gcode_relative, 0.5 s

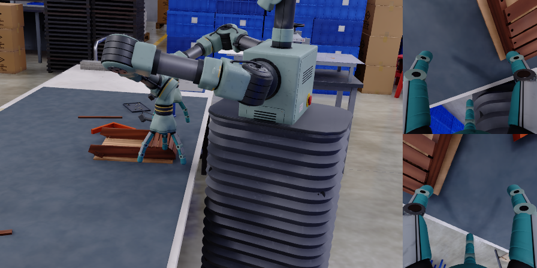R 510 -201 62, 0 0 -100, 40 -92 0, 142, tips 0 -81 147, 71 41 147, -71 41 147. L 358 143 63, 0 0 -100, 40 -92 0, 142, tips 0 81 147, 71 -41 147, -71 -41 147. Base. Camera -326 1429 652, 37 -87 -33, -91 -41 5

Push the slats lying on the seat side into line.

T1 G91 G1 X1.2 Y0.8 Z0.1
T2 G91 G1 X-1.8 Y1.8 Z-0.2
T2 M100 (thumb) 0.0 2.1 -0.3
